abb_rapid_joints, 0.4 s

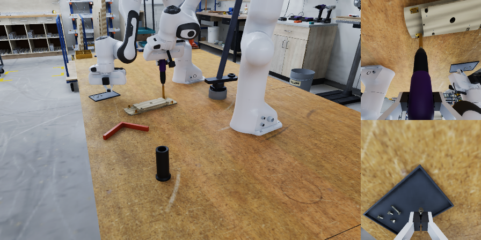R joints 14 27 -1 134 1 19 -56, 552 -247 35, 0 0 -100, -93 37 0, 2. L joints 31 -6 33 152 60 15 -77, 299 -47 208, 4 -46 -89, 100 8 0, 34. Camera 692 1173 509, -33 -84 -44, -93 37 0
T_ROB_R: MoveAbsJ [13.9,26.7,-0.8,134.4,1.4,18.8,-55.9], vmax, fine, tool0;
T_ROB_R: g_MoveTo 1.8;
T_ROB_L: MoveAbsJ [31.3,-6.3,32.6,151.6,60.3,15.0,-77.0], vmax, fine, tool0;
T_ROB_L: g_MoveTo 34.1;

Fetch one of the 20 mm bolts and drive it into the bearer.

T_ROB_R: g_MoveTo 0.4;
T_ROB_L: MoveAbsJ [31.6,-6.8,32.8,151.9,60.9,14.8,-77.0], vmax, fine, tool0;
T_ROB_L: g_MoveTo 0.1;
